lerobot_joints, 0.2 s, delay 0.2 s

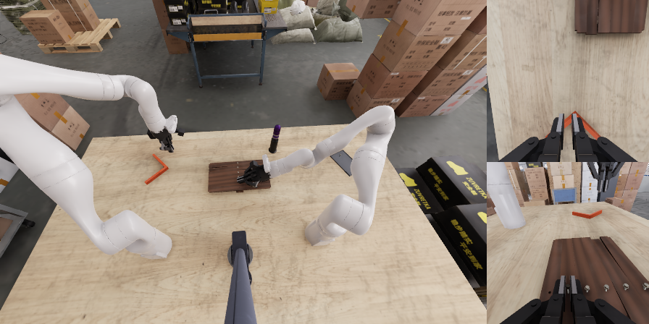R joints -36 86 -55 135 22 -11 81, 327 -30 48, -2 90 -45, 100 -1 -6, 6. L joints -34 37 -56 106 36 57 52, 470 304 151, 0 0 -100, -100 0 0, 11. Camera -89 -5 814, 56 -4 -83, -7 -100 0
{"right_j1.pos": -35.9, "right_j2.pos": 85.8, "right_j3.pos": -55.4, "right_j4.pos": 135.0, "right_j5.pos": 22.4, "right_j6.pos": -11.0, "right_j7.pos": 81.4, "right_grip.pos": 7, "left_j1.pos": -33.6, "left_j2.pos": 36.9, "left_j3.pos": -56.1, "left_j4.pos": 105.8, "left_j5.pos": 36.1, "left_j6.pos": 57.2, "left_j7.pos": 51.9, "left_grip.pos": 13}

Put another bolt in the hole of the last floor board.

{"right_j1.pos": -36.7, "right_j2.pos": 87.0, "right_j3.pos": -55.4, "right_j4.pos": 134.7, "right_j5.pos": 23.1, "right_j6.pos": -10.4, "right_j7.pos": 81.8, "right_grip.pos": 0, "left_j1.pos": -33.6, "left_j2.pos": 36.9, "left_j3.pos": -56.1, "left_j4.pos": 105.7, "left_j5.pos": 36.1, "left_j6.pos": 57.2, "left_j7.pos": 51.9, "left_grip.pos": 13}
